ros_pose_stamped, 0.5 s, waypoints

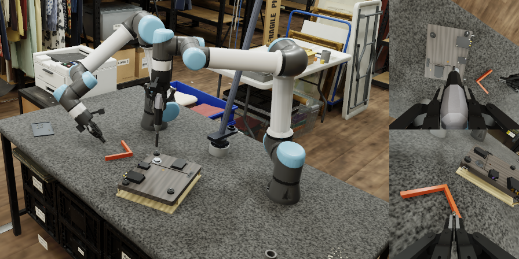R 473 -319 90, -35 62 -70, 65 70 30, 2. L 407 -21 357, 2 1 -100, 50 -87 0, 32. Camera 1482 1122 1032, -67 -59 -44, -69 72 9
right_pose: {position: {x: 0.4726, y: -0.3195, z: 0.0903}, orientation: {x: -0.283, y: -0.878, z: -0.262, w: 0.285}}
right_gripper: {position: 0.0020}
left_pose: {position: {x: 0.4072, y: -0.0212, z: 0.3566}, orientation: {x: -0.966, y: -0.259, z: -0.008, w: 0.002}}
left_gripper: {position: 0.0323}

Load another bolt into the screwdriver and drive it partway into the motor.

right_pose: {position: {x: 0.4522, y: -0.2028, z: 0.1008}, orientation: {x: -0.343, y: -0.797, z: -0.303, w: 0.395}}
right_gripper: {position: 0.0000}
left_pose: {position: {x: 0.4072, y: -0.0211, z: 0.3578}, orientation: {x: -0.966, y: -0.259, z: -0.008, w: 0.002}}
left_gripper: {position: 0.0224}
